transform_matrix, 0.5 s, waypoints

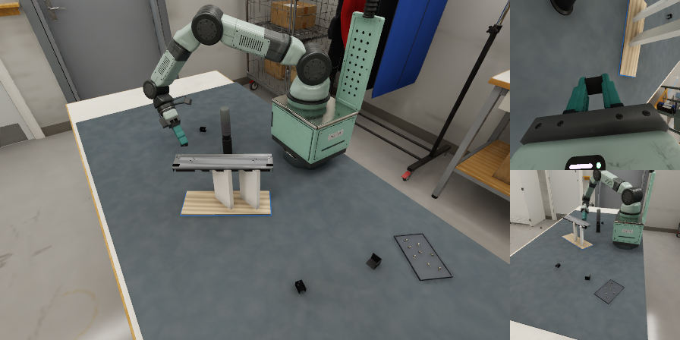R 440 -236 862, -10 64 -76, 18 76 62, 27. Camera 703 676 1482, -42 -64 -65, -84 55 0
matrix: -0.979 0.177 -0.104 0.440 0.070 0.764 0.641 -0.236 0.193 0.620 -0.760 0.862; gripper: 0.027

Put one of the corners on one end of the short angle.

matrix: -0.986 0.104 0.127 0.493 0.153 0.308 0.939 -0.149 0.058 0.946 -0.320 0.913; gripper: 0.000
